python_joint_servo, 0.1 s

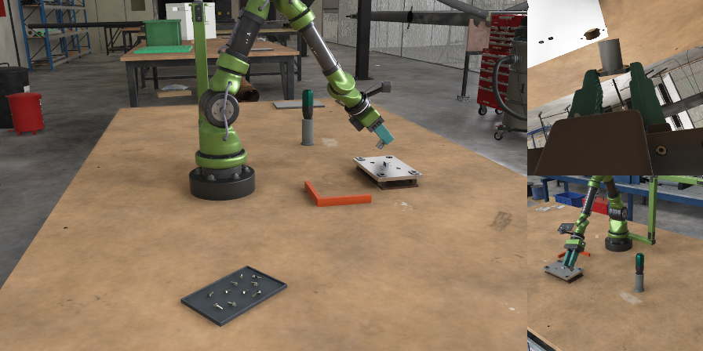R joints -9 20 -2 127 -30 -17 -131, 469 82 856, 68 21 -70, -7 97 22, 29. Camera -70 -1216 1199, 14 94 -32, 99 -15 -2
arm.servo_j([-0.151, 0.355, -0.042, 2.222, -0.520, -0.302, -2.289])
arm.gripper.move(0.029)

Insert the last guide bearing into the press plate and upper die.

arm.servo_j([-0.413, 0.394, -0.286, 2.242, -0.204, -0.408, -2.510])
arm.gripper.move(0.000)
